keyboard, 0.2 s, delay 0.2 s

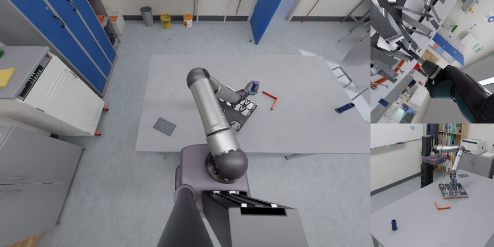R 517 678 561, 100 6 -4, 3 11 99, 0, tips 35 64 103, 20 37 69, 6 35 69, -9 31 64, -22 30 62. Base. Camera 849, 0 91 41, 100 0 0

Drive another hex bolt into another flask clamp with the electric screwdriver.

> w3 q2
